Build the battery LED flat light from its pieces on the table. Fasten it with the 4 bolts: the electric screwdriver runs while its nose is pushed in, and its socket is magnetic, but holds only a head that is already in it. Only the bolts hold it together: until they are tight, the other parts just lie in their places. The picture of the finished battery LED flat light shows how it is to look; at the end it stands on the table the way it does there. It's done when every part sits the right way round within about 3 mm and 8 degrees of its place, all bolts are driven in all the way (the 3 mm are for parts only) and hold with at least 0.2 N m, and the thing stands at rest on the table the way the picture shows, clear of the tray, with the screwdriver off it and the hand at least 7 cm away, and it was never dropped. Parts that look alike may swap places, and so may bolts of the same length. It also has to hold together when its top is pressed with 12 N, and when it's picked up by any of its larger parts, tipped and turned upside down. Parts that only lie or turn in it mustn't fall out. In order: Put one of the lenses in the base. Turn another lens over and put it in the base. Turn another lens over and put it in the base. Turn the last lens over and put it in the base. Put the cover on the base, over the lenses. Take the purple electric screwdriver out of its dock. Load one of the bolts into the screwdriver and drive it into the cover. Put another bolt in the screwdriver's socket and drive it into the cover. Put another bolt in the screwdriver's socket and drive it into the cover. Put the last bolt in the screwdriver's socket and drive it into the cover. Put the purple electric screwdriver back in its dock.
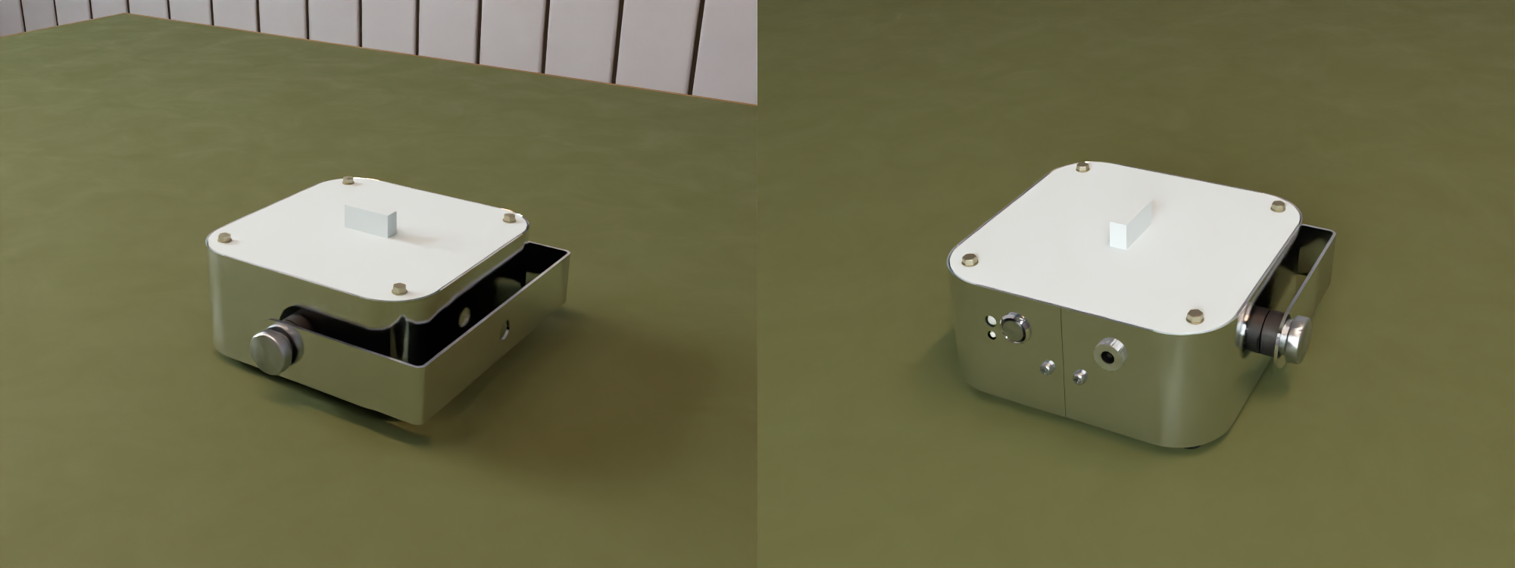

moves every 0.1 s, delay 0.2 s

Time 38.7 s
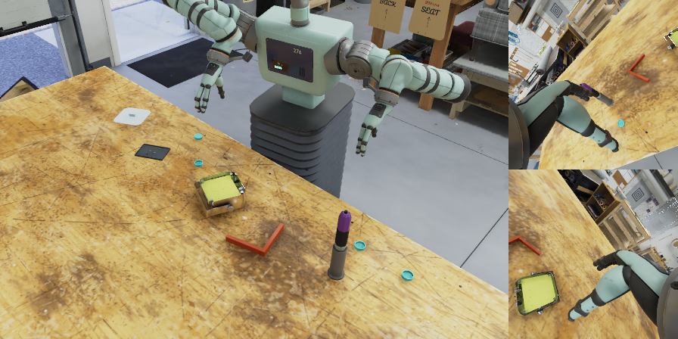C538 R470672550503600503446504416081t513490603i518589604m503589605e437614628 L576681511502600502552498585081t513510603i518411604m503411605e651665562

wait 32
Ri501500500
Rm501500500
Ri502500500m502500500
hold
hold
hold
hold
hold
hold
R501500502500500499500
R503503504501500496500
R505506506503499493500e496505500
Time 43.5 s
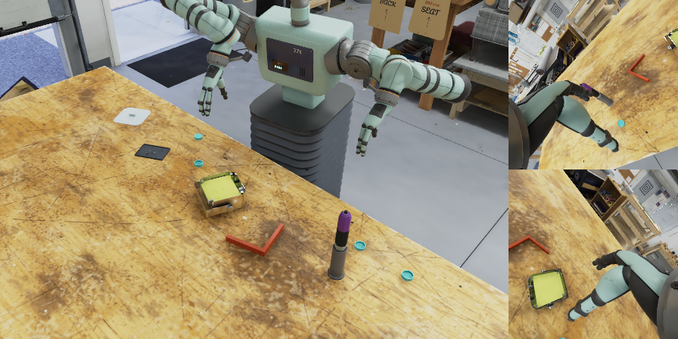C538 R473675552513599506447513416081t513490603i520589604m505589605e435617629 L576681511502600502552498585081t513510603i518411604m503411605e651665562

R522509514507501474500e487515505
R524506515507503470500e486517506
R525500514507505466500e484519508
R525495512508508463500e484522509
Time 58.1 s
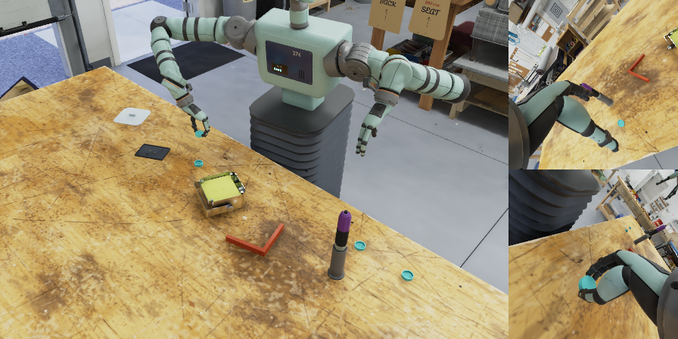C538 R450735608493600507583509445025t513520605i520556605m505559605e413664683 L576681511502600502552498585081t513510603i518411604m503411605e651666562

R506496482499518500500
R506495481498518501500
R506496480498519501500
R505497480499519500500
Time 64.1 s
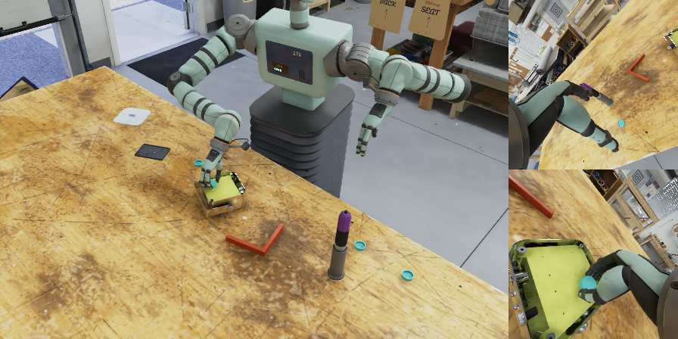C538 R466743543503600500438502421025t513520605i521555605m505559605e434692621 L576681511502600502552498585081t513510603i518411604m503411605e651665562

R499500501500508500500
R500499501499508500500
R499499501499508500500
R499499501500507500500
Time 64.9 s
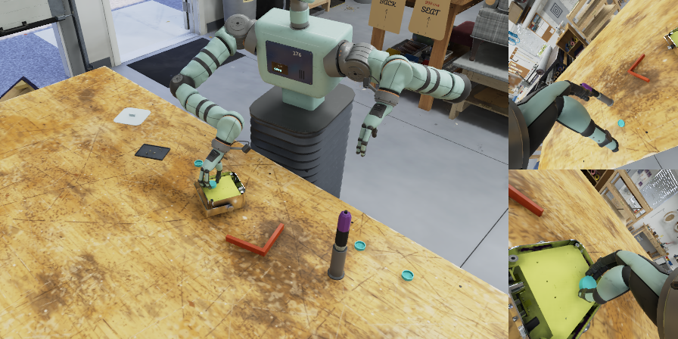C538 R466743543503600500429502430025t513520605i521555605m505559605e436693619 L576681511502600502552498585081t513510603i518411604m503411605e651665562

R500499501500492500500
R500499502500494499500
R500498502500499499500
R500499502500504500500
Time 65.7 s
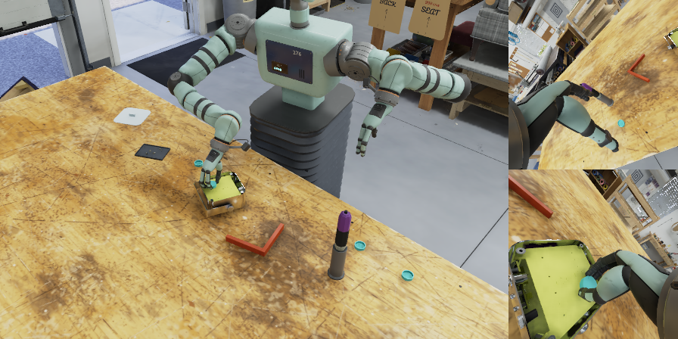C538 R466743543503600500435502424024t514521604i521555605m505559605e435692621 L576681511502600502552498585081t513510603i518411604m503411605e652665563

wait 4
Rt501510498
hold
hold
Rm499492498
hold
Rt500509498
Rt500504499i499498499m500497499
Rt500499500i500501500m501500500
Rt500499500i500501500m501501500
Rt500498500i500501500m501502500
Rt500498500i500502500m500502500
Rt500496500i500504500m500504500
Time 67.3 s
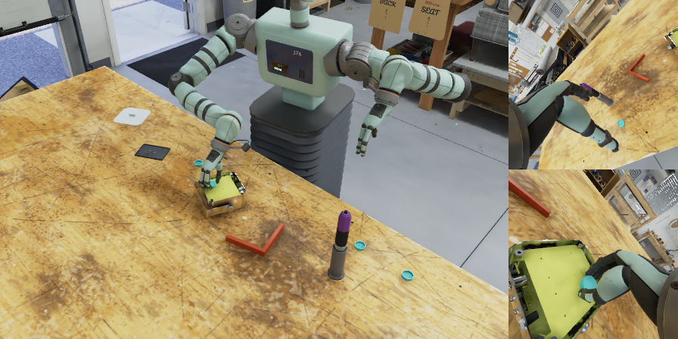C538 R466743543503600500434502425028t514519604i521557606m506562606e435692620 L576681511502600502552498585081t513510603i518411604m503411605e652665563

Rt500495500i499509500m500505500
Ri499507500m500503500
Rt499497500m500501500
Ri500501500
R499496501
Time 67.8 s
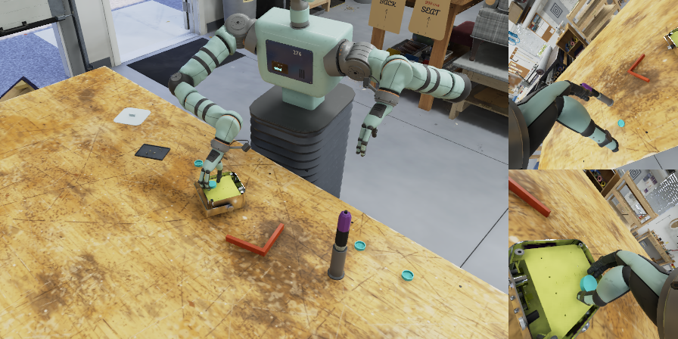C538 R466744543503600500434502425038t513515604i520565606m506566606e436692620 L576681511502600502552498585081t513510603i518411604m503411605e652665563

R499493501m500500499
R499488501
R500483502m500499500
R500480502
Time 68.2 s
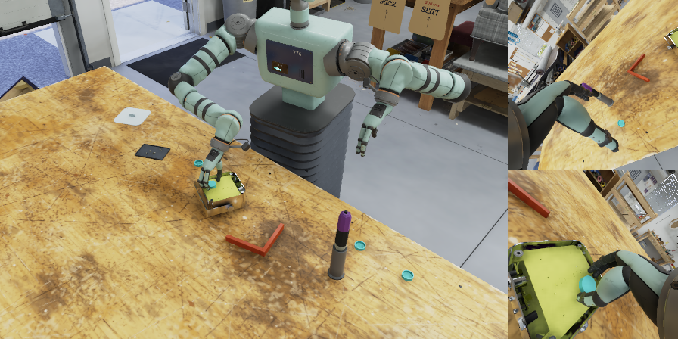C538 R466742543503600500434502425040t513513604i520566606m506566605e435691620 L576681511502600502552498585081t513510603i518411604m503411605e652665563

R499479501
R499484501
R500489501
R500493501
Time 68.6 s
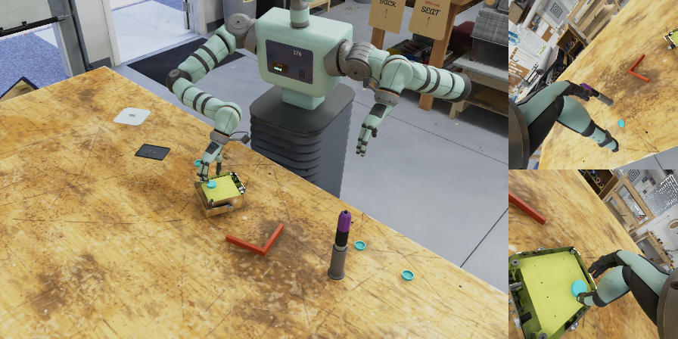C538 R466735543503600500434502425039t513513604i520566606m506565605e434688620 L576681511502600502552498585081t513510603i518411604m503411605e652665563

hold
hold
hold
hold
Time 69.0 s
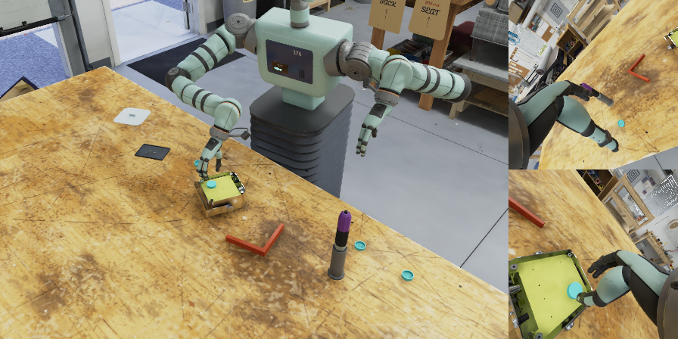C538 R466732543503600500434502425039t513513604i520566606m506565605e434687620 L576681511502600502552498585081t513510603i518411604m503411605e652665563

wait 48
Li501500500m501500500
Li502500500
Lm502500500
hold
hold
hold
hold
hold
hold
hold
hold
hold
hold
L499501501501499500500
L496504499502497501500e497502495
Re500498499 L493509496503495502500e494504492
L491513494505493502500e493504489
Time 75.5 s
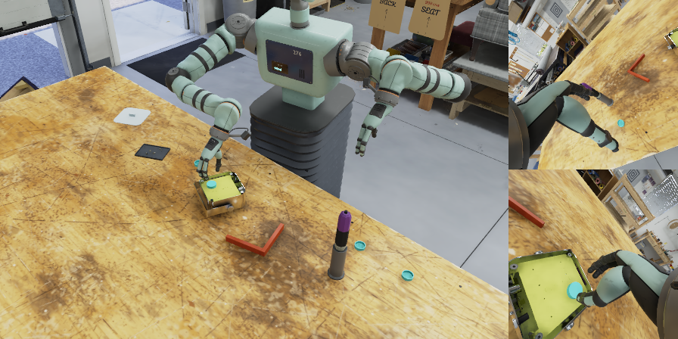C538 R466732543503600500434502425039t513513604i520566606m506565605e434687620 L576681511502600502552497585081t513510603i520411604m506411605e651665562

Re501498500 L489517493506491502500e491502488
L487522492506489502500e489504485
Re502496501 L486523491506488501500e488500484
L486528490507486501500e486503482
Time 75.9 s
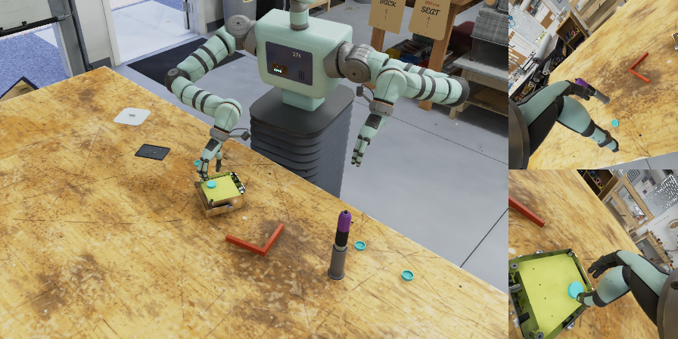C538 R466733543503600501434502425039t513513604i520566606m506565605e433687619 L572688508499599510543491590081t513510603i520411604m506411605e648667558

Re502497500 L486528489506484500500e485499483
L488532489505483499500
L491529488503483498500e485497483
Re501502500 L494531489502482497500e485496484
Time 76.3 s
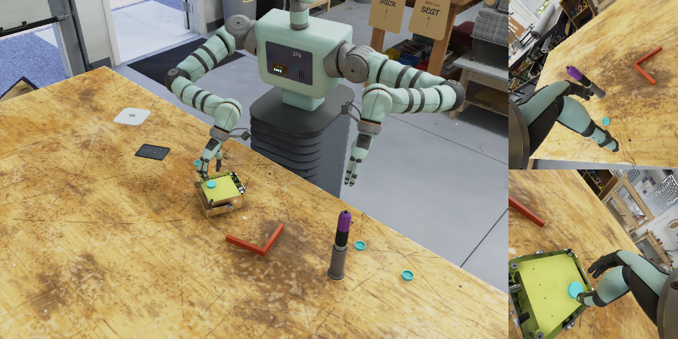C538 R466733543503600501434502425039t513513604i520566606m506565605e433687619 L566701503495598520523482596081t513510603i520411604m506411605e643666551

L498528487500481497500e485493485
L503525487497481496500e486492487
L508525487496482496500e487493488
Re501497500 L511518486495483496500e488490490
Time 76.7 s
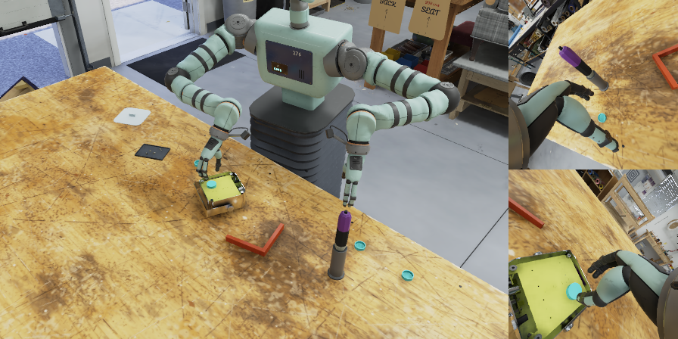C538 R466732543503600500434502425039t513513604i520566606m506565605e433686619 L563714497494597522495478597081t513510603i520411604m506411605e636663544

L514516487494484495500e489492492
Re502498500 L516512488493486496500e491491493
L517510490493488496500e492493494
L515508491494490497500e494495495
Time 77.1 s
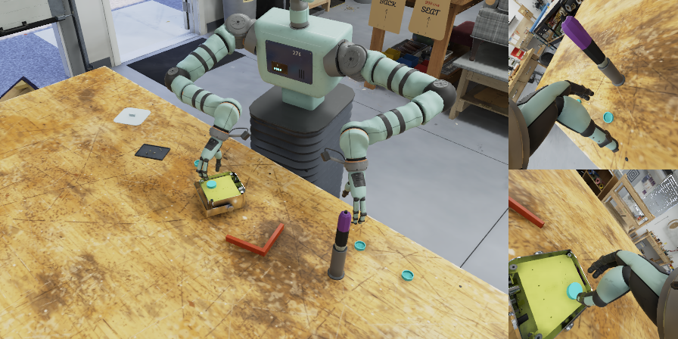C538 R466732543503600501434502425039t513513604i520566606m506565605e434686620 L568724490496599514468485594081t513510603i520411604m506411605e631659540

L512503492495492497500e495494496
L511503495496494498500
L507499497497496499500e497497498
L504499500
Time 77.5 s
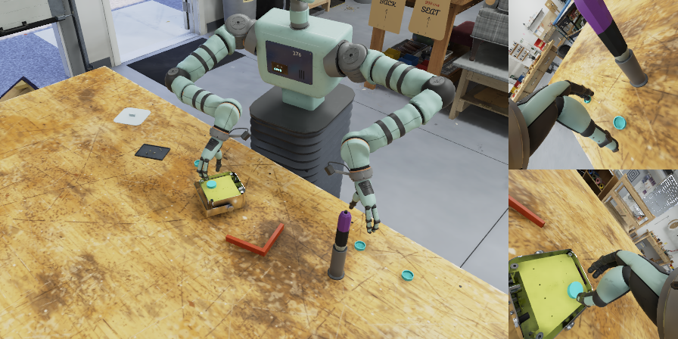C538 R466733543503600501434502425039t513513604i520566606m506565605e433687619 L575729485499600505453495588081t513510603i520411604m506411605e629656539

hold
hold
L499498501
hold
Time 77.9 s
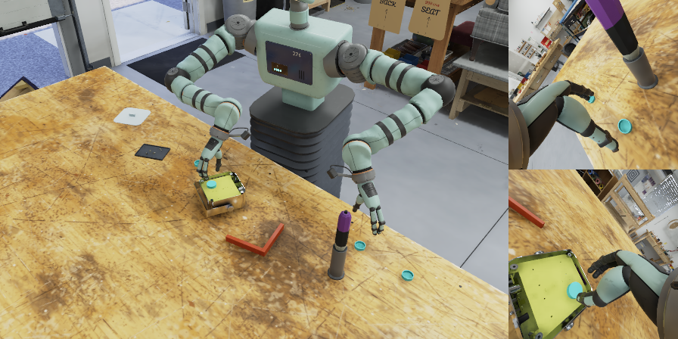C538 R466732543503600500434502425039t513513604i520566606m506565605e433687619 L578729483500600502450498587081t513510603i520411604m506411605e629655539

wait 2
Lt500499500i500501500m500501500
hold
L500499502500499500500t500497501i500505501m500504500
L500500501t500495501i500503501m500501500
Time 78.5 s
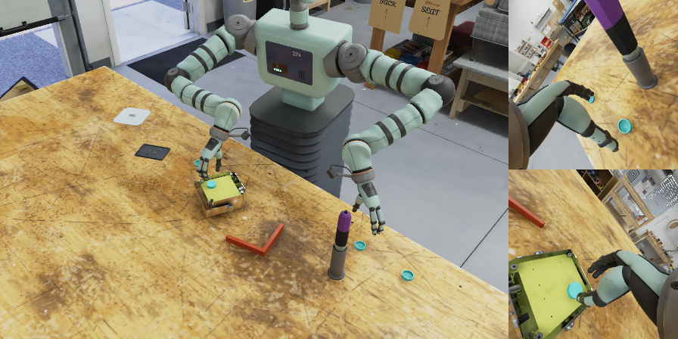C538 R466732543503600500434502425039t513513604i520566606m506565605e433687619 L577729483500600502450498587081t513510603i520412604m506411605e628655539

L500500501t500487503i500507502m500504501
L500501501t500475502i500512502m500510501
L499501501499499500500t501475501i500512502m500511501
L499501501t502469496i499515500m500515499
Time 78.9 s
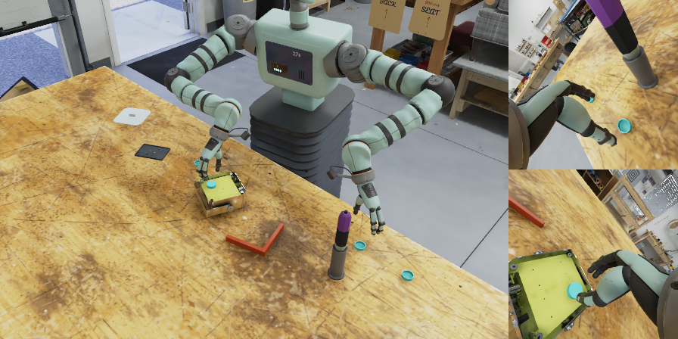C538 R466732543503600500434502425039t513513604i520566606m506565605e433687619 L578729483500600503450498586073t513501605i520418606m506414606e628655538

L499502502500498499500t501479495i499511499m500511498
L500507502500496499500t499509499i501504498m500508499
L500514501499494500500m500503500
L500524501499492500500
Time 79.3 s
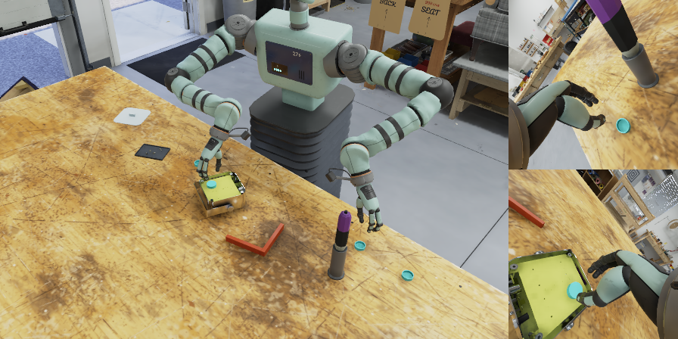C538 R466732543503600500434502425039t513513604i520566606m506565605e433687619 L577731483500600502447498585025t514470603i519435606m505431605e627656538

L501529502499492499500i500499500
L500525502499495499500
L500515501
L501506502
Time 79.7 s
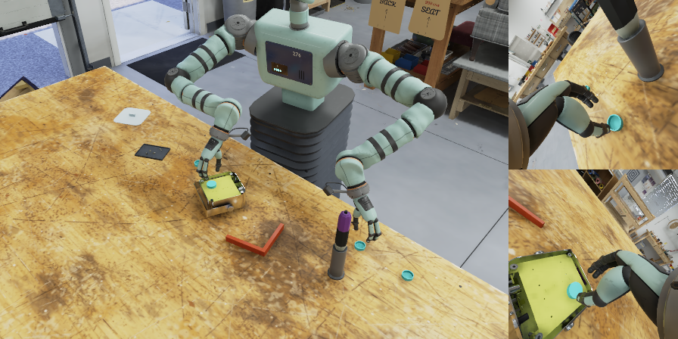C538 R466732543503600501434502425039t513513604i520566606m506565605e433687619 L578743483501600501438500579043t513488605i520433605m505432605e624663535

L500500502
hold
hold
hold
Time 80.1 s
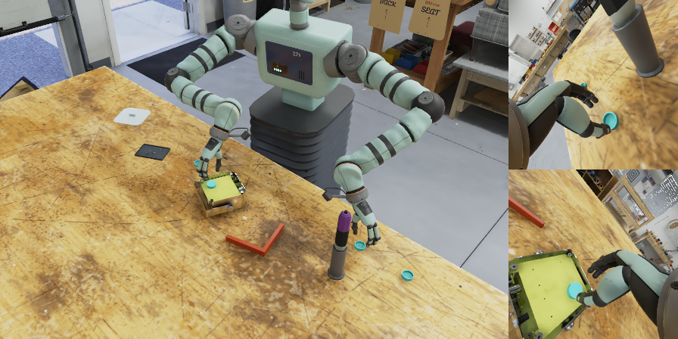C538 R466732543503600500434502425039t513513604i520566606m506565605e433687619 L578746483501600501438500578044t513489605i520433606m505432605e623666534

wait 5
L499500502
L499504503
L499508503
L499512503
L499513503
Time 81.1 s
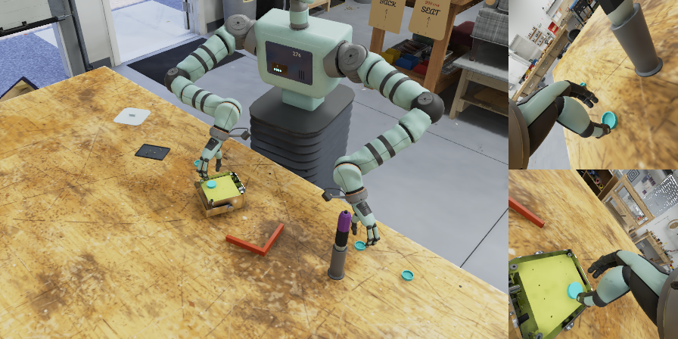C538 R466732543503600500434502425039t513513604i520566606m506565605e433687619 L578747484501600501438500578044t513489605i520433606m505432605e622667534

L499510503
L500506501
L500503501
L500501501
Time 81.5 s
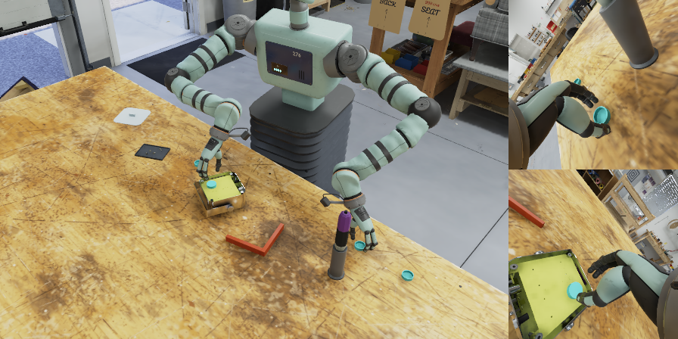C538 R466732543503600501434502425039t513513604i520566606m506565605e433687619 L577753484501600501438500578044t513489605i520433606m505432605e621670534

hold
hold
Lt500498500i500501500m500501500
Lt500494500i500505500m500505500
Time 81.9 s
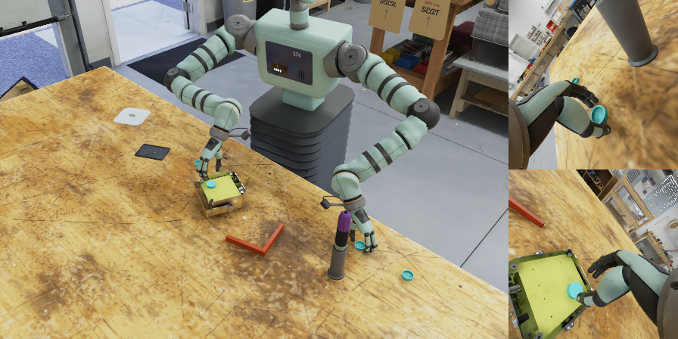C538 R466732543503600500434502425039t513513604i520566606m506565605e433687619 L577754484501600501438500578043t513489605i520433606m505432605e621671534

hold
Lt500495500i500505500m500505500
Lt500495500i500506500m500505500
Lt500495500i500506500m500505500
Lt500495500i500506500m500505500
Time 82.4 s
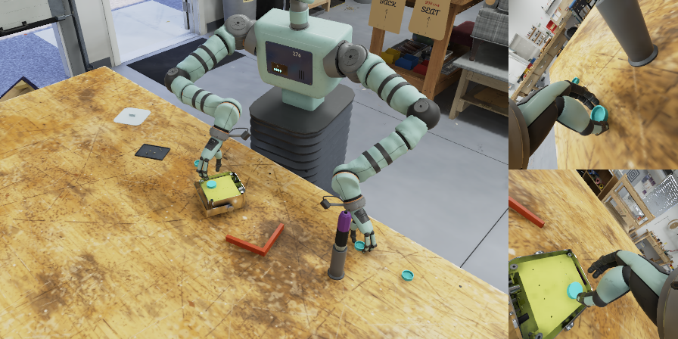C538 R466732543503600500434502425039t513513604i520566606m506565605e433687619 L577754484501600501438500578032t513483605i520438606m505438605e621671534

Lt500498500i500501500m500501500
Lt500494498i500502499m500502499
Lt501489497i499504498m500504498
Lt501487497i499506498m500505498
hold
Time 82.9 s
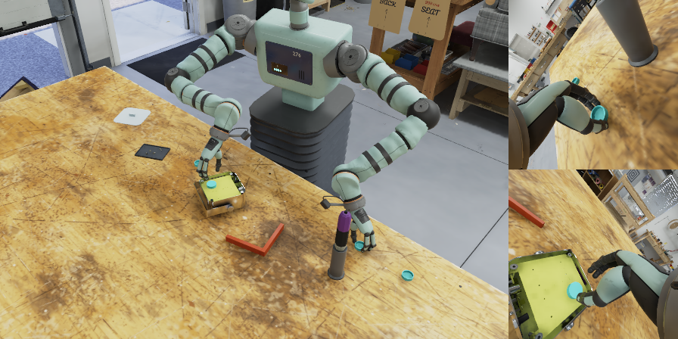C538 R466732543503600500434502425039t513513604i520566606m506565605e433687619 L578754484501600501438500578028t513481605i520442606m505440606e621671534

hold
Lm500506498
Lt501489497
hold
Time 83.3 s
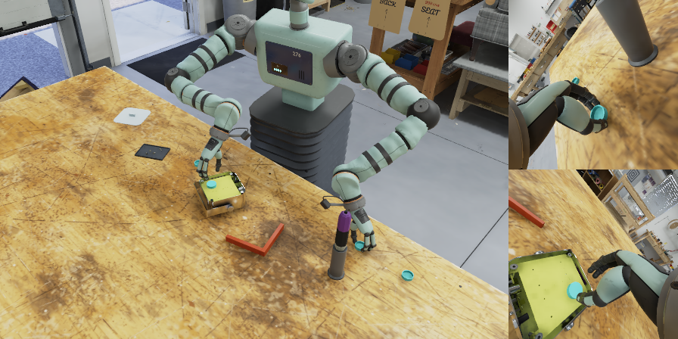C538 R466732543503600500434502425039t513513604i520566606m506565605e433687619 L577754484501600501438500578026t513480605i520442605m506440605e621671534

hold
hold
hold
hold
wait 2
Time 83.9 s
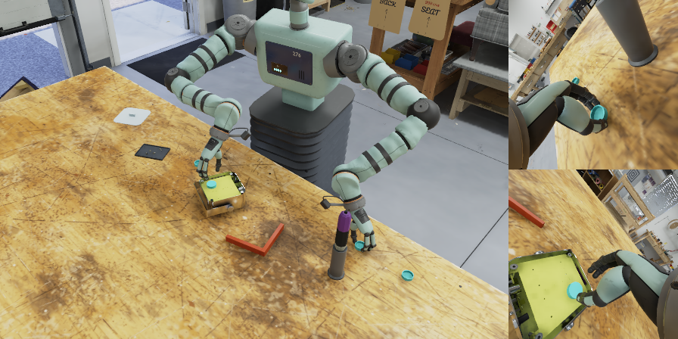C538 R466732543503600500434502425039t513513604i520566606m506565605e433687619 L577754484501600501438500578026t513480604i520442605m506440605e621671534

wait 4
Rm500501500
R501496501500502497500 L500494502
R502494501500504493500t500499500i500501500m500502500 L500489502
R503491501500507488500t500498500 L500481502
R503488502500511482500 L499474503500501501500
R503487502501513478500i500501500m500501500 L492473505500503504500
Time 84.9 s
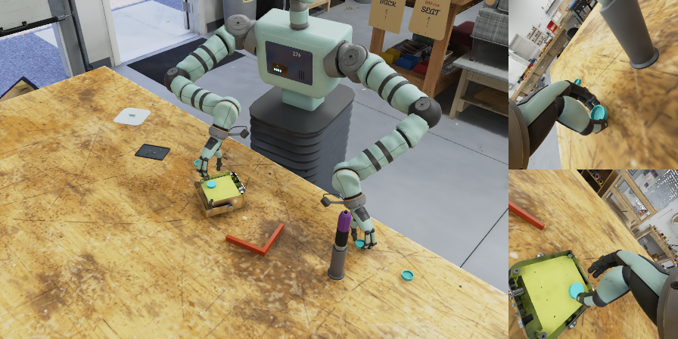C538 R467731543510599500431507428040t513513604i520566606m506566605e433687619 L578751484501600501438500578026t513480604i520442605m506440605e621670534

R504488501501513477500t500499500i500501500 L485475508499505508500
R503488501501513477500 L480479512499507512500t500489498
R503489502501513476500 L476482516499509514500
R503489502501513476500 L474484516499510515500
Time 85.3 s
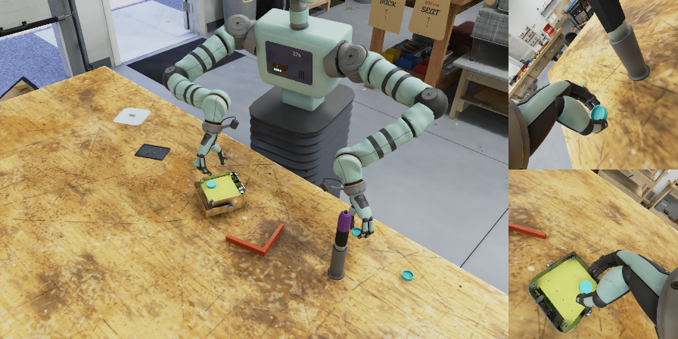C538 R470725543541591496425532442043t513511604i520567606m506567605e431687621 L573741487492600500443495582026t513480604i520442605m506440605e625664536

R503490502501513477500 L473486514498510516500
R504490502501513477500 L475488512498510516500
R504491502501513476500 L478489512499511516500
R504491502500513476500 L481489511499511516500
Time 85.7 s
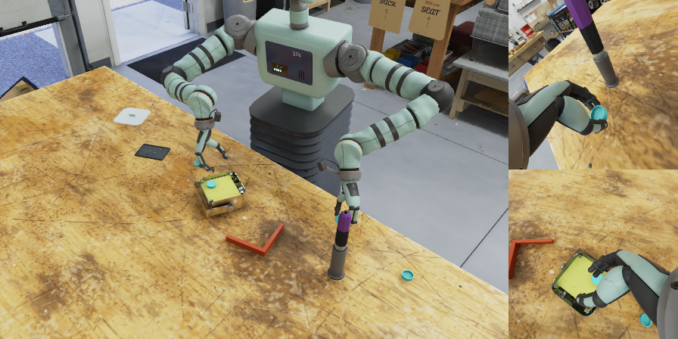C538 R473720542569571485431558458043t513511604i520567606m506567605e429688625 L561735493470595501457486589026t512480605i520442605m506440605e629659539

R504490502500513477500 L482489510498510516500t501489497
R505490503501513477500 L482489510498510517500
R505490503501513476500 L481489511498510517500
R506490502501513476500 L481489512499510516500
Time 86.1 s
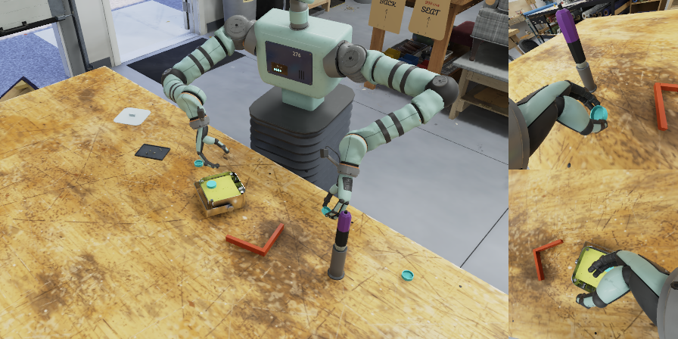C538 R475715542585543470449580470043t513511604i520567606m506567605e428693631 L551730497449586505476480595026t512480604i520442605m506440605e633657542

R506489502501513477500 L480489513499511516500
R508488501501513478500 L480489513498511516500
R511488500501511480500e510516509 L480490512498510516500
R515491497500508485500 L480490512499510516500
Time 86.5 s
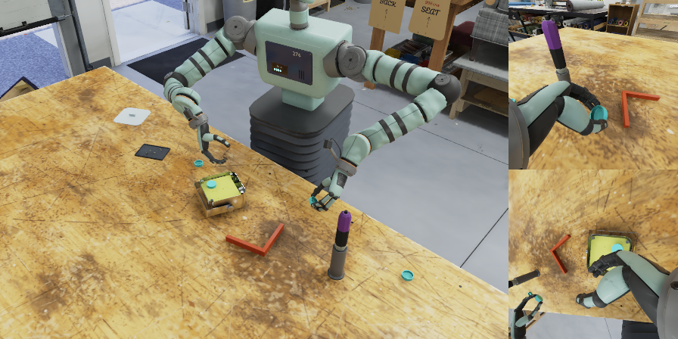C538 R478709541587513452475595479043t513511604i520567606m506567605e428699637 L542725503432572514497478598026t512480604i520442605m506440605e635657544

R518494493500505491500 L479490512498510516500
R518497491 L479491512498510516500
R517498491 L480490510498510516500
R513499494 L481490510499510516500
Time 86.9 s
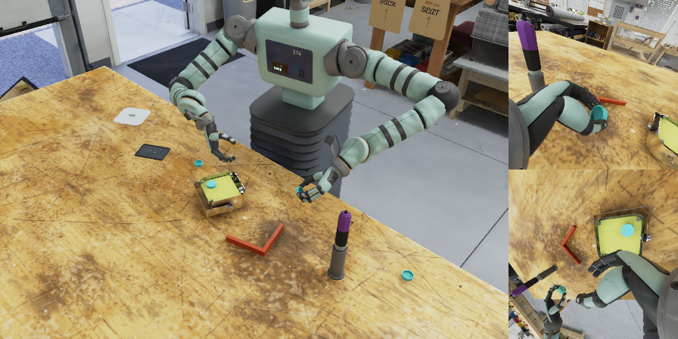C538 R484706538582496443491598481043t513511604i520567606m506567605e432704637 L533720509419554524516482597026t512480604i520442605m506440605e636663545

R507498497 L481490510498510516500t502489498
R503498499 L479490512498510516500
L478490513498510516500
L476489513498510516500t501489498
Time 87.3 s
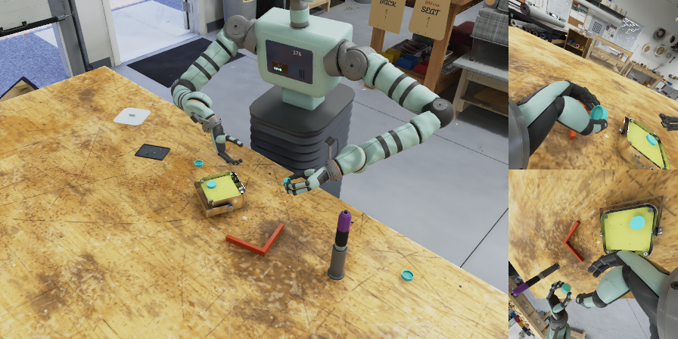C538 R489706535582496443491598481043t513511604i520567606m506567605e435704633 L524716513414535536535490593026t513480604i520442605m506440605e636678547

L473487512499509516500
L471486514499509516500
L470486516498510515500t500489497
L471487515498508512500
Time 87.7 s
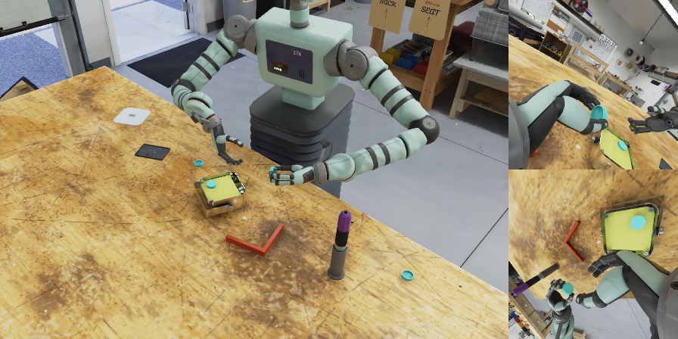C538 R489706535582497443491598481043t513511604i520567606m506567605e435704633 L513710519414515549549501587026t513480605i520442605m506441605e630694548

L472490514499505509500
L479493512500503505500
L487496509
L493498506
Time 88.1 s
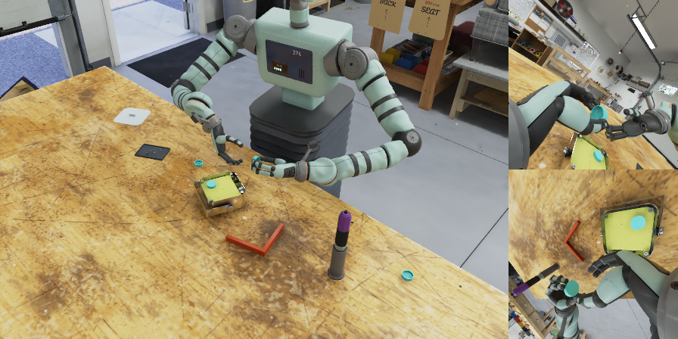C538 R489706535582497443491598481043t513511604i520567606m506567605e435704633 L501706526418501558557512581026t513480604i520442605m506440605e619705547

hold
hold
hold
hold
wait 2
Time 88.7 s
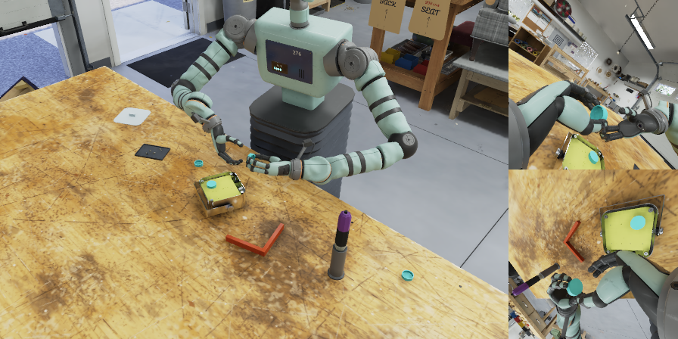C538 R489706535582496443491598481043t513511604i520567606m506567605e435704633 L498705527419501558558512581026t513480604i520442605m506440605e616706547

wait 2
R502498500
R505498497500501500500 L500498502
R509499494500501501500
R512499492501501502500
R513498491
R511498493
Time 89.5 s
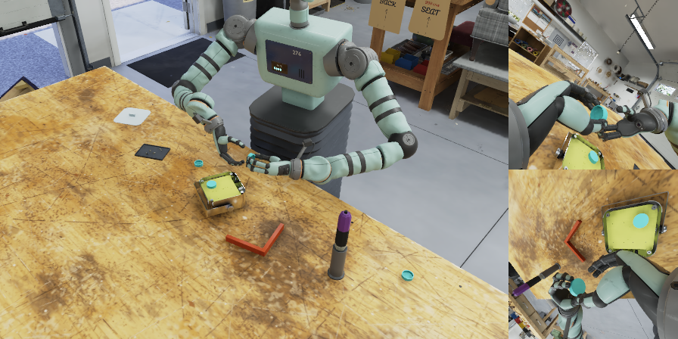C538 R491706533582497443491598482043t513511604i520567606m506567605e436704631 L498705528418501558558512581026t513480604i520442605m506440605e616706547

R508498496500501500500
R504498499 Lt500489498
R502498500
hold
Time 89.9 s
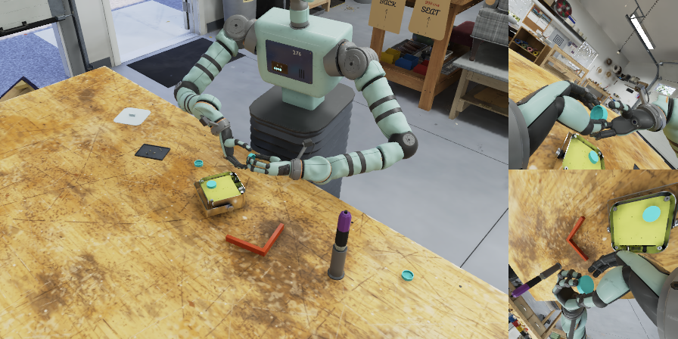C538 R496706529581499442489598483043t513511604i520567606m506567605e439703626 L499705527418501558558512581026t513480604i520442605m506440605e616706547

Li500504499
R500499502t500502500i500498500m500498500
Rt500505500i500495500m500495500
Rt500505500i500495500m500495500
Rt500505500i500494500m500495500
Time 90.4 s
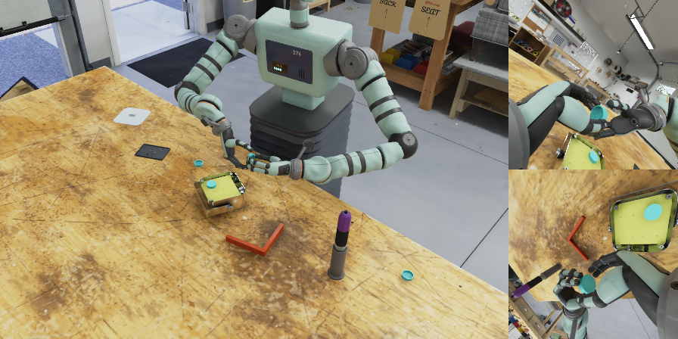C538 R496706529581499442489598483043t513511604i520567606m506567605e439703626 L499705527418501558558512581026t513480605i520443605m506440605e616706547

Rt500504500i500494500m500495500
Rt500504500i500494500m500495500
Rt500504500i500494500m500495500
Rt500501500i500498500m500499500
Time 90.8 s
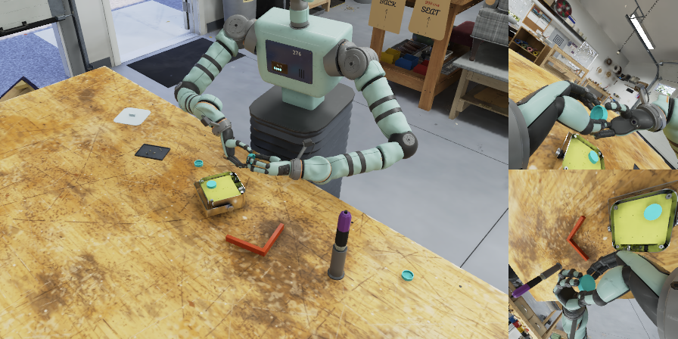C538 R496706529581499442489598483031t513517605i520560606m506561605e439703626 L499705527418501558558512581026t513480605i521443605m506440605e616706547

Rt500505499i499497499m500498499
Rt501510498i499496498m500496498
R500498501t501511497i499494498m499495498
hold
Rt501511498i499493499m500494499
Rm500494498
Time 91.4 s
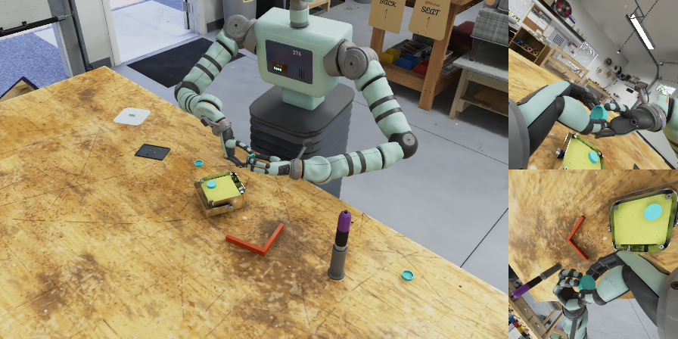C538 R496706529581499442489598483026t513519604i520557605m506558605e439703626 L499705528418501558558512581026t513480605i521443605m506440605e616706547

Rt500511498
hold
hold
Lt501489497
